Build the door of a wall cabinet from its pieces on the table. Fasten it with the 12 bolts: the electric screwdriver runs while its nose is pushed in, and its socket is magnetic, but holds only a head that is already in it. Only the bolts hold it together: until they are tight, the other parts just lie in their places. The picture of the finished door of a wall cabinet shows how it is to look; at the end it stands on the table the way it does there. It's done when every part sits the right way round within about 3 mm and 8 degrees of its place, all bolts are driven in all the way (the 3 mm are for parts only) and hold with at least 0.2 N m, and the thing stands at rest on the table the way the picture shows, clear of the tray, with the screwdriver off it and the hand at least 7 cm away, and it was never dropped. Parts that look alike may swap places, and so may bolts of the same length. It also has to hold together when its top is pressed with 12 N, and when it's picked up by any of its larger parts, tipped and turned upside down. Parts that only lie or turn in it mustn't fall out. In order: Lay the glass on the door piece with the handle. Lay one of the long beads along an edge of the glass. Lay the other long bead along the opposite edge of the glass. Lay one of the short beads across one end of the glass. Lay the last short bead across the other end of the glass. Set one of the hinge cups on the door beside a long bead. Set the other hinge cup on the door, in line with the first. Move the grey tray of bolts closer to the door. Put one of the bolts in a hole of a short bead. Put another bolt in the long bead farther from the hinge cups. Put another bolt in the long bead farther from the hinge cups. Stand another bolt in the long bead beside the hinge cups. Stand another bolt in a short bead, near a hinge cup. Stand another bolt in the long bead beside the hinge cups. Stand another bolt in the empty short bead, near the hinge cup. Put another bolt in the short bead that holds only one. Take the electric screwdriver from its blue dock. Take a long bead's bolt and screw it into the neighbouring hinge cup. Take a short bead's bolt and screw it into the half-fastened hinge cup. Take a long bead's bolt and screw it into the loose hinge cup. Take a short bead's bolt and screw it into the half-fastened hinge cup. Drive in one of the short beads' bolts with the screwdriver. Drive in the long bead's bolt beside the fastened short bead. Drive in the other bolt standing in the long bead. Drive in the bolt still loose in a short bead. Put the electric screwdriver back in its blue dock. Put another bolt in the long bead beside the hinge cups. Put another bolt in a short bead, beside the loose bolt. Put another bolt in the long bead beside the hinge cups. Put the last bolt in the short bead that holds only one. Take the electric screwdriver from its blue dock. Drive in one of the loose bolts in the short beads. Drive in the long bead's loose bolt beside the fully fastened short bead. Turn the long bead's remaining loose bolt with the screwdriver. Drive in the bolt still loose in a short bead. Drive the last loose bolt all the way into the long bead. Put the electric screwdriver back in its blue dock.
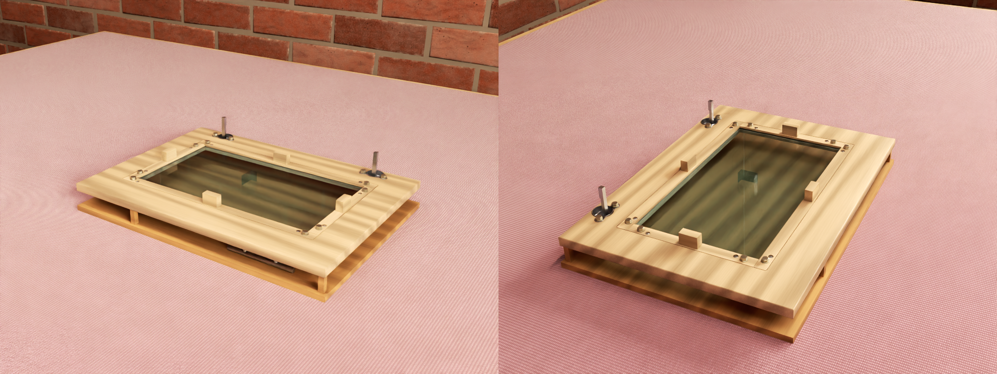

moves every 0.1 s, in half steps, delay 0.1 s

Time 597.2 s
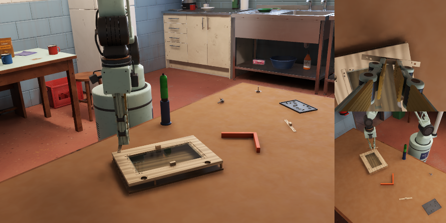C520 R462615508499600502490498600017e455437579

R545506462499466496500
R542510465498470499500
R538516472498474499500
R525514484498482499500
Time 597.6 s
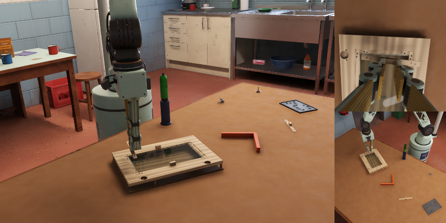C520 R470617502499600502470497595017e459440575

R510512493
R502506499499498496500
hold
hold
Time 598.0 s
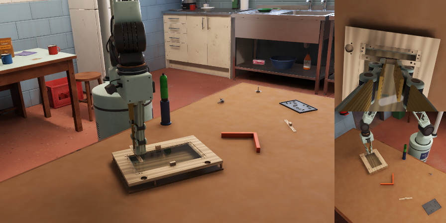C520 R473619500500600502464498593017e461442572

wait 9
R499500498498500501500
R495504497496500499500
R488508495493500498500
R484512494491500496500
